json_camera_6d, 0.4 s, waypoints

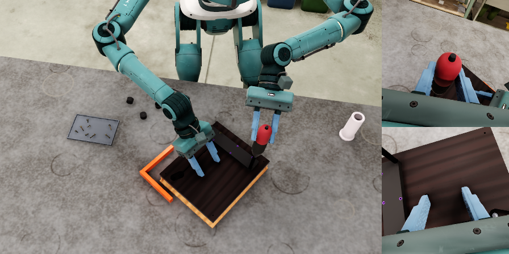R 49 110 1123, 42 79 44, -71 59 -38, 56. L 180 26 971, -16 99 -1, -99 -16 4, 33. Base. Camera 1830, 0 -54 -84
{"right": {"position": [0.049, 0.110, 1.123], "rotation": [0.567, 0.154, -0.809, -0.708, 0.592, -0.384], "gripper": 0.056}, "left": {"position": [0.180, 0.026, 0.971], "rotation": [-0.039, -0.019, -0.999, -0.986, -0.162, 0.042], "gripper": 0.033}, "base": [0.000, 0.000, 0.000]}

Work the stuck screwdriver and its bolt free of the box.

{"right": {"position": [0.043, 0.120, 1.139], "rotation": [0.577, 0.188, -0.795, -0.716, 0.586, -0.380], "gripper": 0.056}, "left": {"position": [0.177, 0.025, 0.974], "rotation": [-0.058, -0.023, -0.998, -0.985, -0.159, 0.060], "gripper": 0.010}, "base": [0.000, 0.000, 0.000]}
